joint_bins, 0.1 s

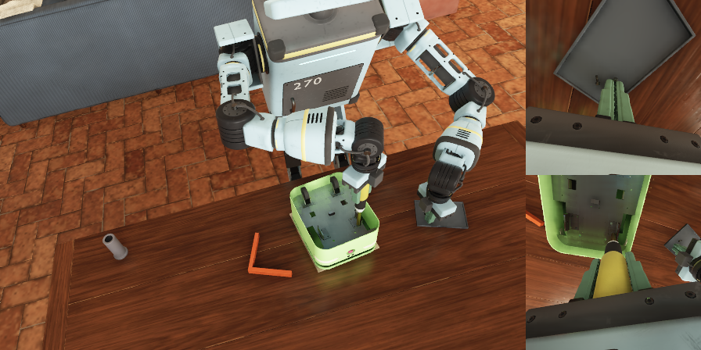R joints 120 14 -93 81 97 -90 37, 530 -37 1007, 0 0 -100, -49 87 0, 36. L joints 78 32 -69 84 61 -87 -35, 531 199 775, 0 0 -100, 99 13 0, 2. Torso joints 439. Base. Camera 1095 -323 1862, -64 5 -77, 23 97 -13

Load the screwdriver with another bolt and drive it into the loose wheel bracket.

128 128 128 128 128 128 128 59 128 128 128 128 128 128 128 0 128 128 128 128
